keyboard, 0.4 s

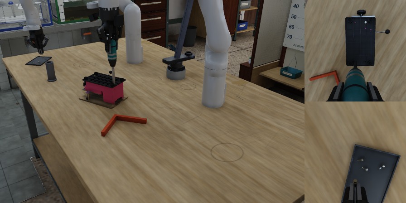R -661 512 1671, 5 100 5, -99 5 -9, 2. L -160 322 1116, 0 100 0, 52 0 86, 36. Camera 586, 0 46 89, 100 0 0

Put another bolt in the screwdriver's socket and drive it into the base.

R> d57 r32 s52 k7 q8 l9 x2 L> x10
